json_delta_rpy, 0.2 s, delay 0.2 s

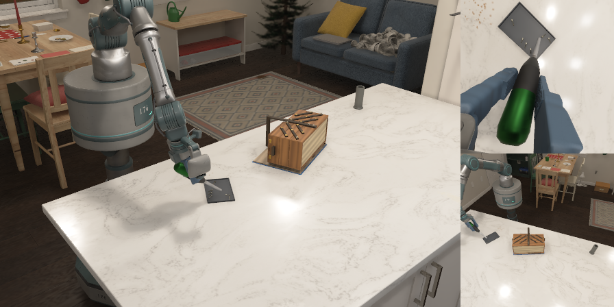R 547 -365 884, 16 24 -96, 82 -57 -1, 36. Base. Camera 1124 -1556 1674, -31 83 -47, 94 35 -1

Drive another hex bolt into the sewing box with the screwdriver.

{"arm": {"position": {"x": -24.3, "y": 5.1, "z": -17.1}, "rotation": {"roll": 5.4, "pitch": -5.0, "yaw": -8.3}, "grip": 0.00}}
